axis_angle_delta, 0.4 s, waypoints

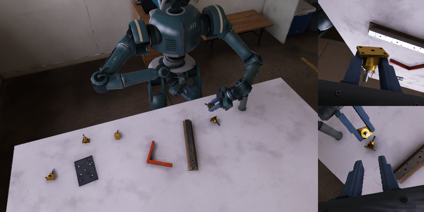R 338 -28 214, 32 62 -72, 69 -67 -26, 26. L 392 66 152, -31 -60 -74, 94 -30 -14, 26. Base. Camera 1199 -413 1123, -67 16 -72, 29 96 -5

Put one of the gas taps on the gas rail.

right position: 0.1 0.2 -0.6; rotation: 0.16 -0.71 0.68 0.6
left position: -0.1 -0.5 0.1; rotation: -0.50 -0.48 -0.72 2.4; gripper: 0.0
